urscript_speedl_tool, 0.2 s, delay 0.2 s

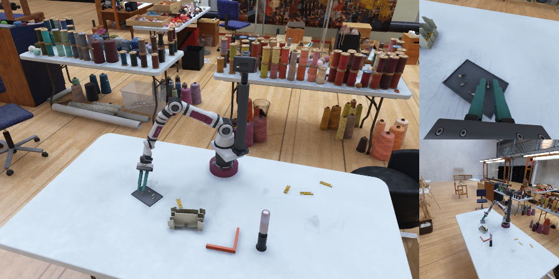R -367 1137 1253, -13 70 -70, -98 0 18, 15. Camera 1174, 0 55 84, 100 0 0

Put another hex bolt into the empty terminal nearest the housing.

speedl(in_tool([-0.021, 0.002, 0.019, 0.04, 0.00, -0.01]), a=5)
rq_move(207)
